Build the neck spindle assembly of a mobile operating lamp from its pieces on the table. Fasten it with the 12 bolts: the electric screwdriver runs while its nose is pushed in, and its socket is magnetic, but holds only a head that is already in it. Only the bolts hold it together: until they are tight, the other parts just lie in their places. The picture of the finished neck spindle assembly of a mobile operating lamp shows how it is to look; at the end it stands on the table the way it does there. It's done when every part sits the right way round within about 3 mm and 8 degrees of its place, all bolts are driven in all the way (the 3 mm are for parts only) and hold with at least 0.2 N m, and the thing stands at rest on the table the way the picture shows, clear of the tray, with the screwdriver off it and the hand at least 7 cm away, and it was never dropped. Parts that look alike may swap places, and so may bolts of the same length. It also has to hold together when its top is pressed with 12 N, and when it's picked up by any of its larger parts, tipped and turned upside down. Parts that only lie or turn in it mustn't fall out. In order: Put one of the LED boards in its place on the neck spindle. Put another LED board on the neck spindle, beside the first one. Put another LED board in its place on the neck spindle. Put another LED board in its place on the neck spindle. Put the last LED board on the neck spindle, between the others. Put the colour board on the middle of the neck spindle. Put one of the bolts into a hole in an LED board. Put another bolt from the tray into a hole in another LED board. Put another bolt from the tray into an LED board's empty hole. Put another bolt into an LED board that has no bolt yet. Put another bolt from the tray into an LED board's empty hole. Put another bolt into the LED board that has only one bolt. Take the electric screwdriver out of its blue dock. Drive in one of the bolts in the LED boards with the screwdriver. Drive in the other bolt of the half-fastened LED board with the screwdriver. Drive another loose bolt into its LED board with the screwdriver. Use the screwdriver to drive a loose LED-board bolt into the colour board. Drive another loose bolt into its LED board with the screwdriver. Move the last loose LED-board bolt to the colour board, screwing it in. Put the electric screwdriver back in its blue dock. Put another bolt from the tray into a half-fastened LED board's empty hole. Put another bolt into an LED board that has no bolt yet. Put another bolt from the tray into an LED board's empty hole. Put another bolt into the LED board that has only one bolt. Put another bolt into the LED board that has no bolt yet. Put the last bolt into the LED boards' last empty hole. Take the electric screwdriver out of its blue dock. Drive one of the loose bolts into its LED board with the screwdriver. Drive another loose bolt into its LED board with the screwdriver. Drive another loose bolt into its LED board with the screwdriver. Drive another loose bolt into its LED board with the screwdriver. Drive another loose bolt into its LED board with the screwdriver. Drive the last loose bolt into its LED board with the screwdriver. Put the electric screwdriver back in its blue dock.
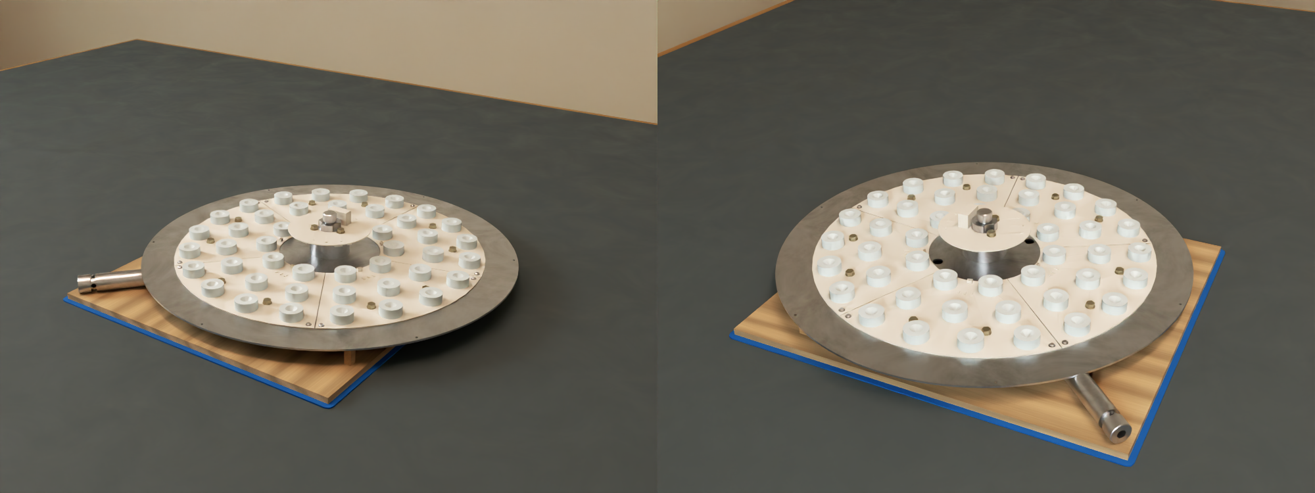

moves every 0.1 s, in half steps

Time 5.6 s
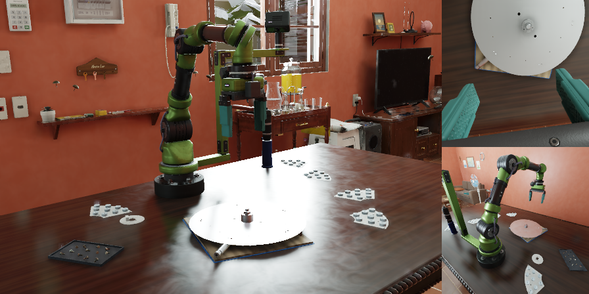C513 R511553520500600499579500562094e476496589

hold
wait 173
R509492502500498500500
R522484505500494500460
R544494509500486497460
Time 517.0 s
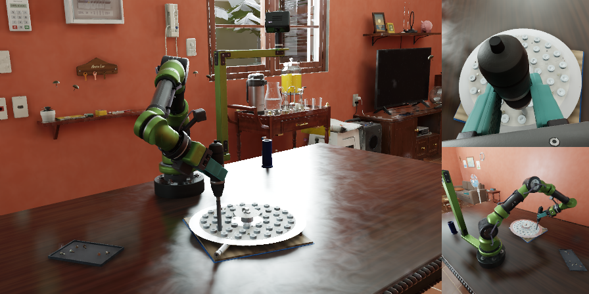C513 R495577517560561551566499425037e467516561

hold
R502504501
hold
hold
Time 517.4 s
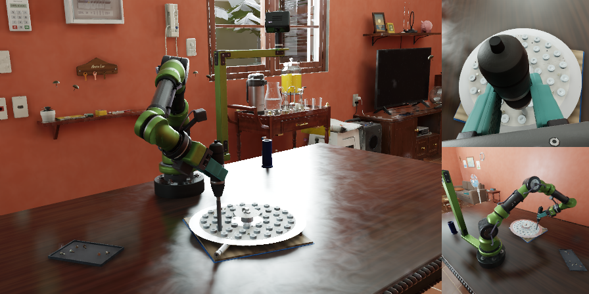C513 R495577517560561551566499425037e467515561

R500504500
R500500500
R500496500
hold
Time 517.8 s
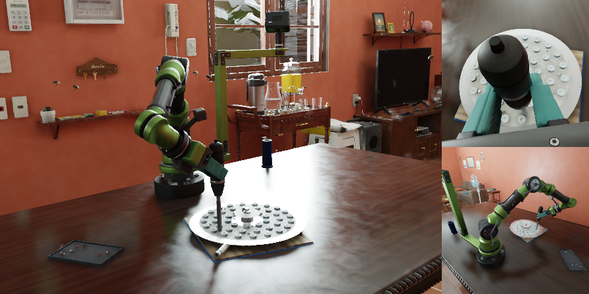C513 R495577517560561551566499425037e467515561

hold
hold
hold
hold
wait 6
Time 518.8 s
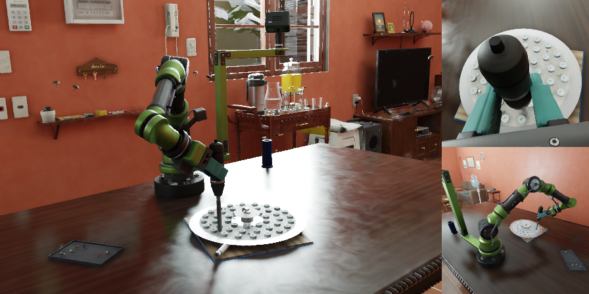C513 R495577517560561551566499425037e467515561

hold
R500500500
R500504500
R500506500
R500508500
R500508500
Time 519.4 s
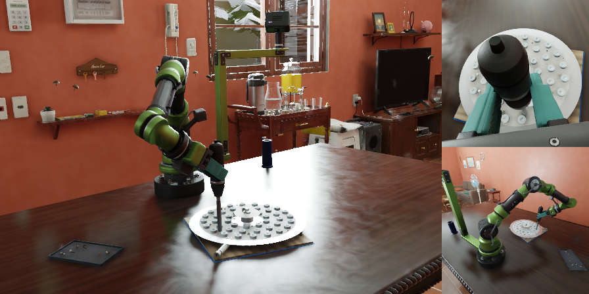C513 R495577517560561551566499425037e467516560

R500508500
hold
hold
hold
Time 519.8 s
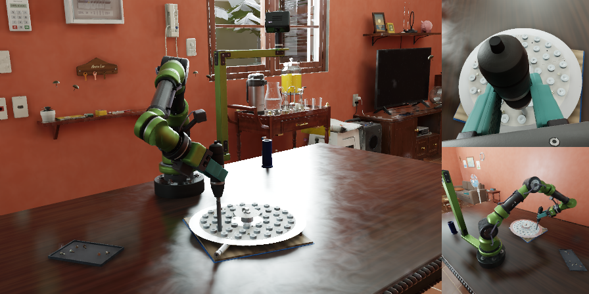C513 R495578517560561552566499425037e467516560

R499506502
hold
R502508501
R502508501
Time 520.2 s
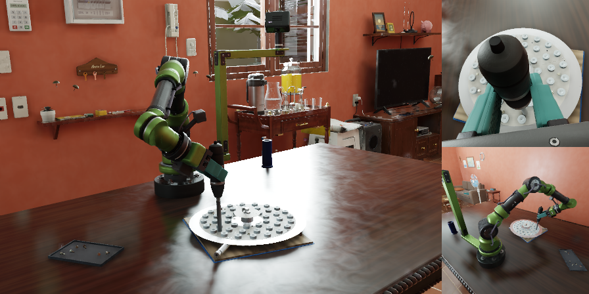C513 R495578517560561551566499425037e467516560

hold
hold
R500506503
R500508503
